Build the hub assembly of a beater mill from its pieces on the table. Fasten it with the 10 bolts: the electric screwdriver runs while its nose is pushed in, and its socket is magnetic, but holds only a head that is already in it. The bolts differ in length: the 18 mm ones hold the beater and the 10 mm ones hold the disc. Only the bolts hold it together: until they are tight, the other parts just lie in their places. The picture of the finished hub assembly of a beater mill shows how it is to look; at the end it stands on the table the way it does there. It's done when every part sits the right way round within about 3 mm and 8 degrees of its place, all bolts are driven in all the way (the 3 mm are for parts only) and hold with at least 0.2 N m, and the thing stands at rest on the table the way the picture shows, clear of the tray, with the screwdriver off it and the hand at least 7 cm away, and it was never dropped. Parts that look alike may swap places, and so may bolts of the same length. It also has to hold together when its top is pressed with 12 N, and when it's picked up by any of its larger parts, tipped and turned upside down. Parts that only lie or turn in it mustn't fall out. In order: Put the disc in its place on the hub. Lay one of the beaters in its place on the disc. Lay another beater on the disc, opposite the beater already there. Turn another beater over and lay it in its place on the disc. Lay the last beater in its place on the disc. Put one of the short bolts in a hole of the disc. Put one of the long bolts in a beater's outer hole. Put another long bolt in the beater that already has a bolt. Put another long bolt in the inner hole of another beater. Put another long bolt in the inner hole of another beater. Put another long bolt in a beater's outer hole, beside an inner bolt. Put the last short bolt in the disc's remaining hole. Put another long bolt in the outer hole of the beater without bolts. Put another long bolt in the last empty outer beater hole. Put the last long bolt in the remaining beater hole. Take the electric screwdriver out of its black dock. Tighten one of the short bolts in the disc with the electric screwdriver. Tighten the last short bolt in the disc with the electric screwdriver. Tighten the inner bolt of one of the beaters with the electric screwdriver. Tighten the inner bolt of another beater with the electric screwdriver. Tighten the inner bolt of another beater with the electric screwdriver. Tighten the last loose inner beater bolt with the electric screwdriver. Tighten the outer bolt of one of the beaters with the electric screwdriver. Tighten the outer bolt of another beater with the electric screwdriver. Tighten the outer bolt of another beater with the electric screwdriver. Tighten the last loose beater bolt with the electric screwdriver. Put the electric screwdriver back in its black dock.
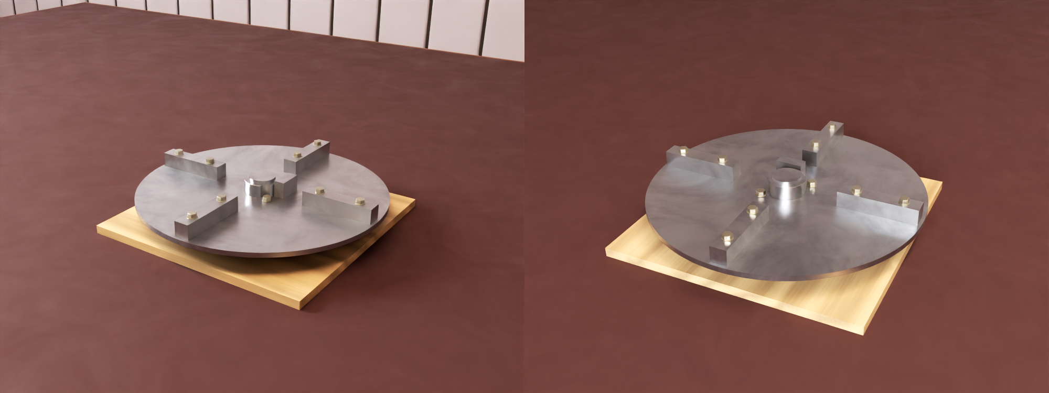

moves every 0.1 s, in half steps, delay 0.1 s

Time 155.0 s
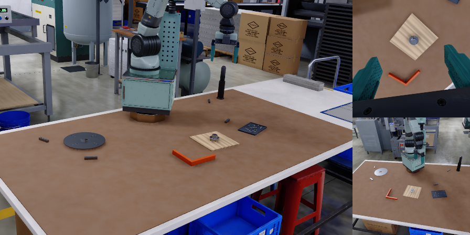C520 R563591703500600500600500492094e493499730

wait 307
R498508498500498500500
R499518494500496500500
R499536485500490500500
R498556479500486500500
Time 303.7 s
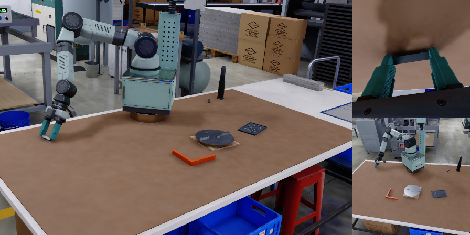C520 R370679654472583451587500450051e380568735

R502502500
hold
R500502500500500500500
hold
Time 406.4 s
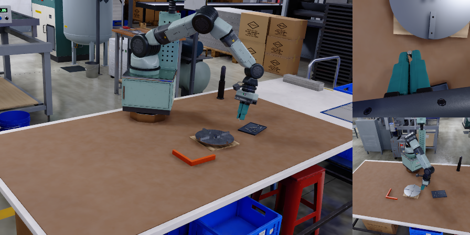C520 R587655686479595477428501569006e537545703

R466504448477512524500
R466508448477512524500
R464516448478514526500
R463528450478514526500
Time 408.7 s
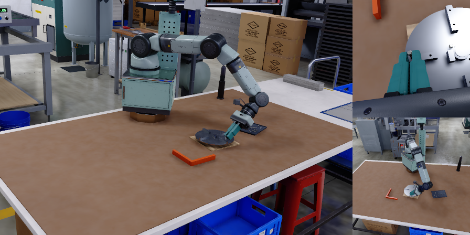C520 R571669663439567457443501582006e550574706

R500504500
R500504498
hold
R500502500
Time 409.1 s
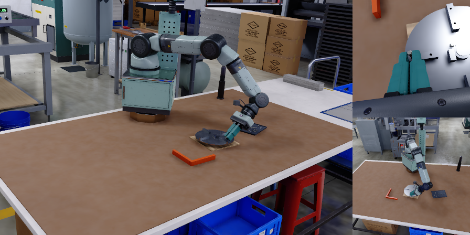C520 R571670663439567457443501582006e550575706

hold
R500502500
hold
R500502500
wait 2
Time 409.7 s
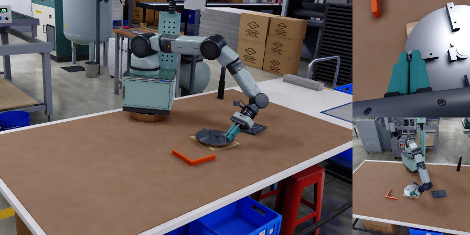C520 R571671663439567457443501582006e550575706

R502502500
hold
R500502500
hold
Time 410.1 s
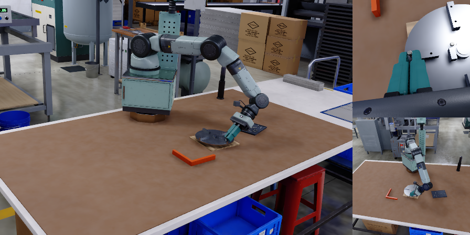C520 R571671663439567457443501582006e550576706

R500504500
R500506500
R500508500
hold
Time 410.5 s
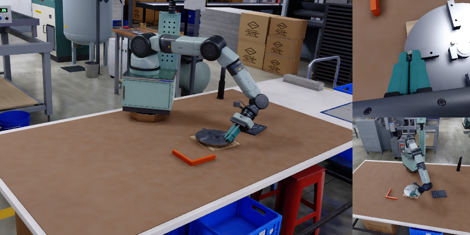C520 R571672663439567457443501582006e550577706

hold
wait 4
R500500500498500500514
R500500500498500500506
R500500500500500500500
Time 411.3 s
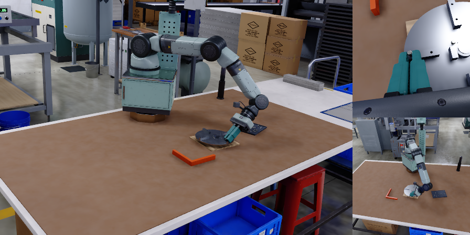C520 R571672663439567457443501582006e550577706

hold
hold
hold
hold
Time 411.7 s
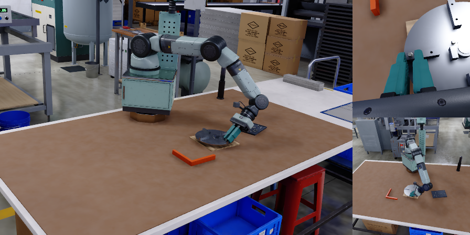C520 R571672663439567457443501582012e550577706

hold
hold
hold
hold
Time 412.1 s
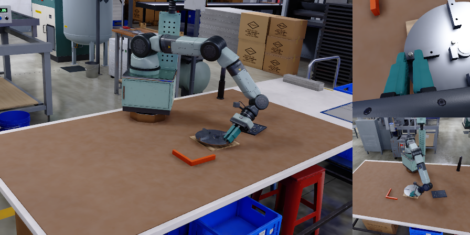C520 R571672663439567457443501582012e550577706

hold
hold
hold
hold
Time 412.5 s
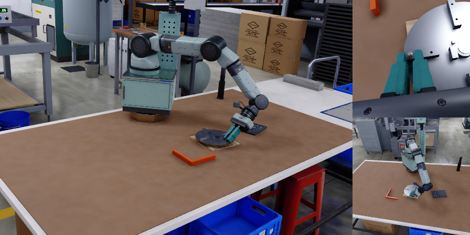C520 R571672663439567457443501582012e550577706

hold
hold
hold
hold
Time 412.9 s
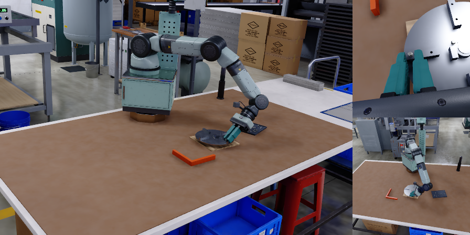C520 R571672663439567457443501582012e550577706

hold
hold
hold
hold
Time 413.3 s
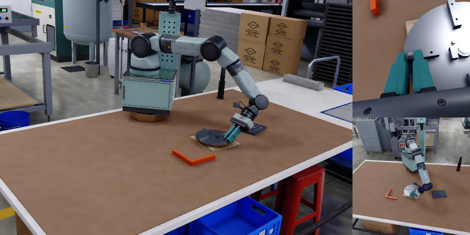C520 R571672663439567457443501582012e550577706

hold
hold
hold
hold
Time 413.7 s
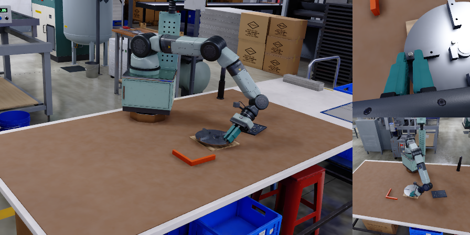C520 R571672663439567457443501582012e550577706

hold
hold
hold
hold
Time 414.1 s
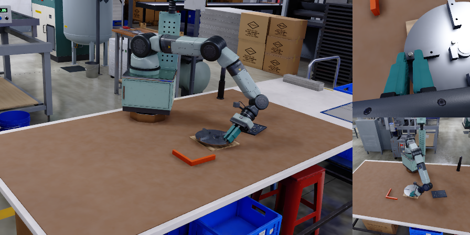C520 R571672663439567457443501582012e550577706

hold
R500498500
R500494500
R502486500e495490493
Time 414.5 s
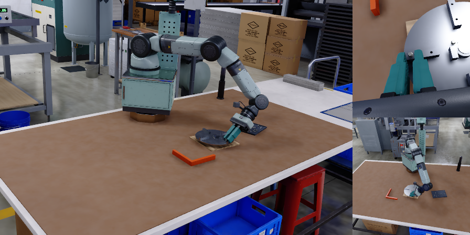C520 R571672663439567457443501582012e550577706

R504476503502500498500
R509466508503496495500
R519460518506492489500
R529460528511490484500
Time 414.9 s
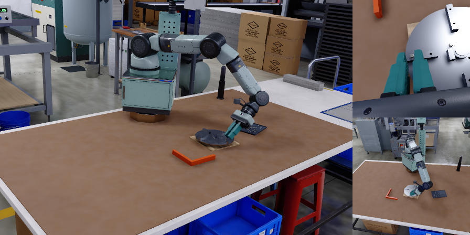C520 R572667664441568457442501581012e549572705

R537466538516486481500
R543474548519482477500
R545486550521482478500
R547492550523482478500
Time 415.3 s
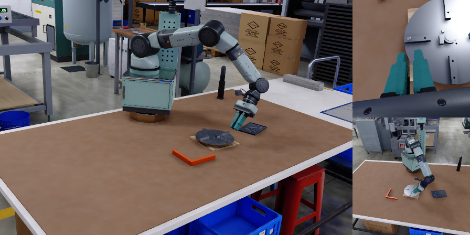C520 R580660672456580460434501575012e546559706

R547496550523480478500
R543496550523482478500
R542496553525482478500
R542496553526482481500
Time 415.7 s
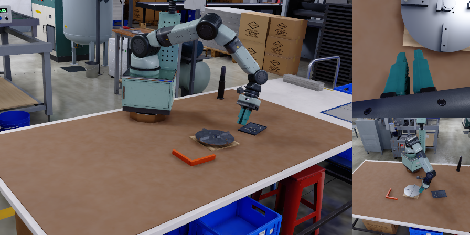C520 R590659683475592469424501565012e542552705

R542496553526480481500
R542496553526480481500
R542496555528482483500
R538496555527482485500
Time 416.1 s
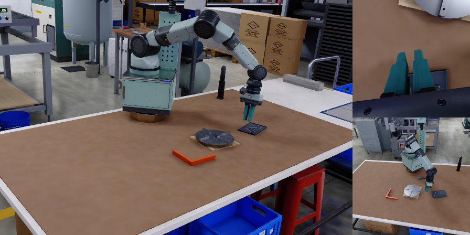C520 R599658695492599486416501554012e539550701

R536496556527482485500
R537496559529482486500
R537496559529482488500
R535498558529480488500
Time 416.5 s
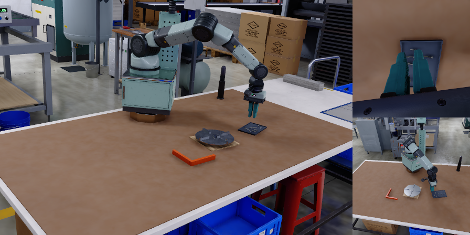C520 R607657707503600506409500542012e537554696

R533502558531480488500
R535510560533482490500
R533522558530482492500
R533536560530482492500
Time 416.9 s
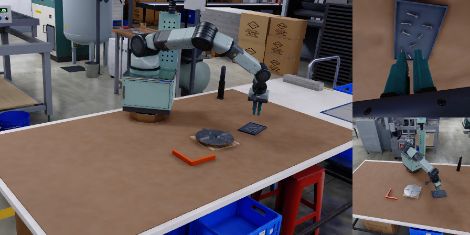C520 R615657720508595529404500529012e538564692

R531548559530482492500
R527554557528482493500
R522550543521486496500
R514544533517492497500
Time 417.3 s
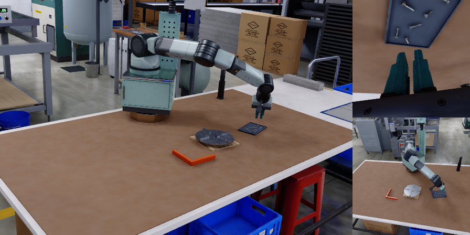C520 R621667732508586550401500515012e542583693

R507530518511496498500
R503518507
hold
hold
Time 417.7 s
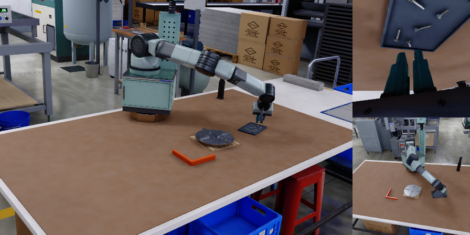C520 R623674737506582557401500511012e545593697

hold
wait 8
R500502500
R500506500500498500500
R500510500
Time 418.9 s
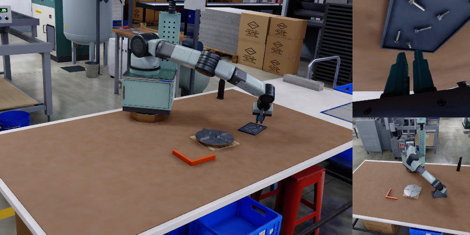C520 R623674737506582557401500511012e545593697

R500510500500498500500
R500510500
R500510500
R500510500
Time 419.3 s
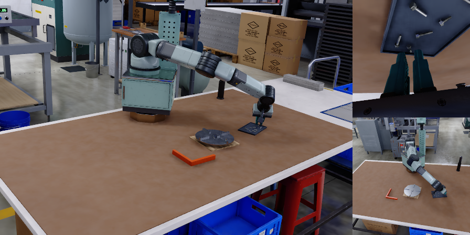C520 R623676737505582557400500509012e545595698

R500508500500498500500
R500506500
R500506500
hold
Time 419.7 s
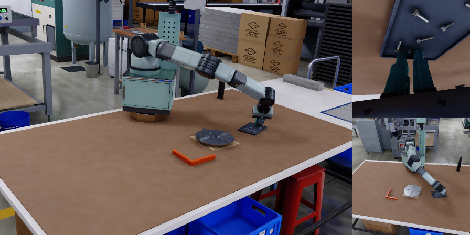C520 R623678737505582557400500508012e546597699

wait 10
R500500500500500500488
hold
hold
hold
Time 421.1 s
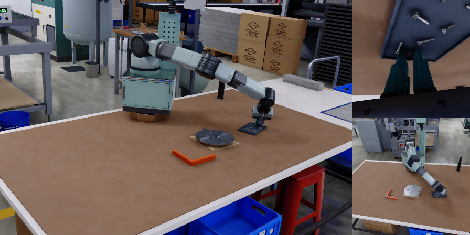C520 R623678737505582557400500508010e546597699

hold
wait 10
R500496500
R500492500
R497478493496502501500
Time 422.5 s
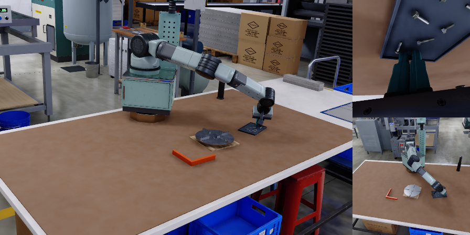C520 R623678737505582557400500508006e546597699

R491462484491506502500
R482448470483510503500e479430465
R472438458477514503500
R468434449473516505500
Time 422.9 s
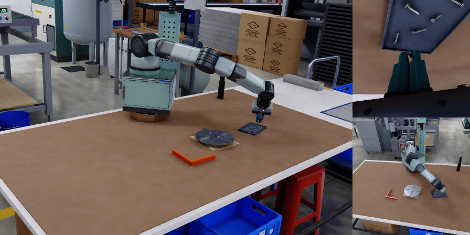C520 R621671733506586551401500513006e543587694

R465436442470518506500
R461448439469520510500
R459466441469520510500
R459480441469520512500
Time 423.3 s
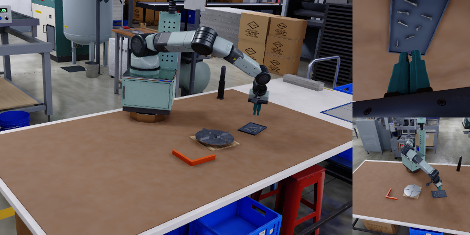C520 R614658721508595531404500526006e537564691

R459490443469520512500
R458496445469518514500
R458500447471518514500
R456500446471520514500
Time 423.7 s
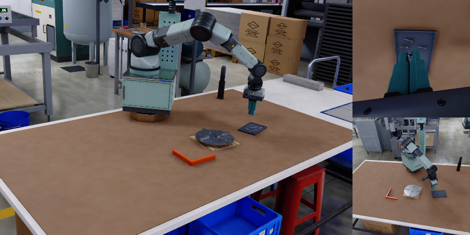C520 R604655708503600507409500541006e535551696

R455500448470520516500
R455498448472520519500
R453500448472520519500
R453500450474520519500
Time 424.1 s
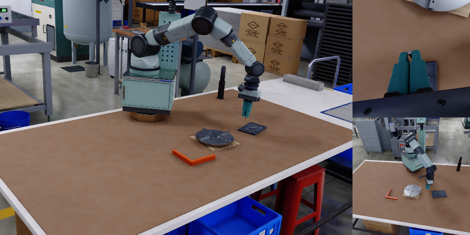C520 R595655697490599486416499554006e537546702

R455502452473520521500
R453502452473520523500
R454502454475520523500
R452506454477520524500
